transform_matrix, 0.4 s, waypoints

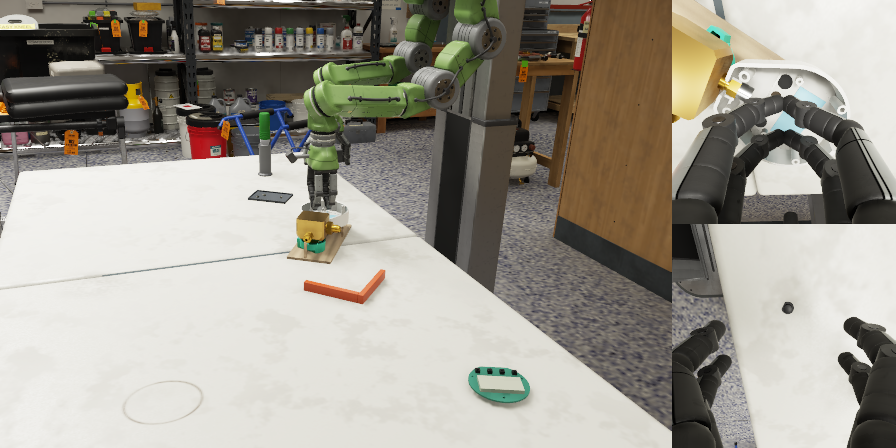R 291 -164 836, 0 0 -100, 100 0 0, 106, tips 18 -60 148, 18 61 147, -18 62 147, -18 -62 147. L 452 228 845, 0 0 -100, -7 -100 0, 0, tips 18 4 146, 18 -7 146, -18 -5 147, -18 6 147. Base. Camera 949 1574 1355, -35 -86 -37, -93 36 3
right matrix: 0.003 1.000 -0.003 0.291 1.000 -0.003 0.000 -0.164 0.000 -0.003 -1.000 0.836; gripper: 0.106; thumb: 0.018 -0.060 0.148; index: 0.018 0.061 0.147; middle: -0.018 0.062 0.147; ring: -0.018 -0.062 0.147
left matrix: 0.998 -0.066 0.000 0.452 -0.066 -0.998 0.002 0.228 0.000 -0.002 -1.000 0.845; gripper: 0.000; thumb: 0.018 0.004 0.146; index: 0.018 -0.007 0.146; middle: -0.018 -0.005 0.147; ring: -0.018 0.006 0.147
base: 0.000 0.000 0.000

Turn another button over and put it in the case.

right matrix: 0.003 1.000 -0.002 0.291 1.000 -0.003 0.000 -0.164 0.000 -0.002 -1.000 0.836; gripper: 0.126; thumb: 0.018 -0.075 0.146; index: 0.018 0.073 0.146; middle: -0.018 0.074 0.146; ring: -0.018 -0.074 0.146
left matrix: 0.998 -0.066 0.000 0.452 -0.066 -0.998 0.003 0.228 0.000 -0.003 -1.000 0.845; thumb: 0.019 -0.006 0.141; index: 0.018 0.008 0.139; middle: -0.018 0.011 0.138; ring: -0.018 -0.011 0.138
